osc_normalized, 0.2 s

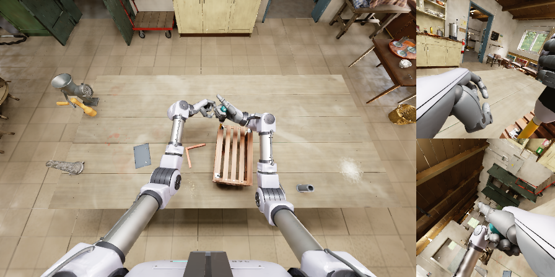R 524 -17 351, -42 90 14, 91 41 10, 0, tips 68 94 80, 21 32 67, 5 29 61, -10 28 58, -27 39 70. L 630 -37 196, -19 -76 -62, -95 31 -10, 1, tips 16 -34 108, 22 -58 109, 5 -43 74, -11 -40 66, -27 -37 60. Base. Head 0 69. Camera 216 0 869, 36 0 -93, 0 -100 0

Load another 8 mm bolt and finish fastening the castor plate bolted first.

[-0.001, -0.003, -0.008, 0.000, 0.000, 0.000, 0.99, 0.000, 0.000, 0.000, 0.000, 0.000, 0.000, 0.000, 0.000, 0.000, 0.000, 0.000, 0.000, 0.000, 0.000, 0.000, 0.000, 0.000, 0.000, 0.000, 0.000, 0.000, 0.98, 0.000, 0.000, 0.000, 0.000, 0.000, 0.000, 0.000, 0.000, 0.000, 0.000, 0.000, 0.000, 0.000, 0.000, 0.000, 0.000, 0.000, 0.000, 0.000, 0.000]
